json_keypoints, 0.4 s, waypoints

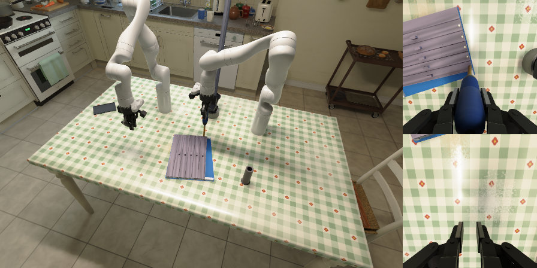R 429 -340 931, 0 0 -100, 100 0 0, 20. L 242 12 963, 0 0 -100, -100 0 0, 33. Camera 1116 223 1705, -68 -18 -71, -29 96 4
{"right": {"points": [429.0, -339.7, 1051.3, 409.0, -339.7, 931.3, 449.0, -339.6, 931.3]}, "left": {"points": [242.6, 12.3, 1083.3, 215.9, 11.9, 963.4, 268.7, 11.7, 963.2]}}

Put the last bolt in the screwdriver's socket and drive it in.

{"right": {"points": [429.0, -340.0, 1051.5, 408.9, -340.0, 931.5, 449.0, -339.8, 931.5]}, "left": {"points": [242.5, 13.0, 1077.7, 231.9, 11.9, 957.7, 252.3, 11.8, 957.7]}}
